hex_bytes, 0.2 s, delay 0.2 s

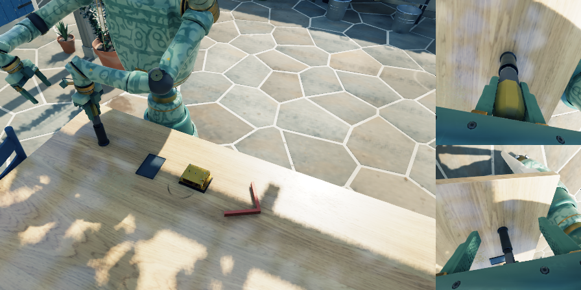R -681 774 1010, 38 92 6, 19 -14 97, 90. L -462 822 937, -1 100 1, 41 0 91, 31. Base. Camera 983, 2 72 69, 100 -3 0

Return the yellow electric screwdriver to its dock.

8008008008008008002E98027FD8027F87FE8008C6800800800
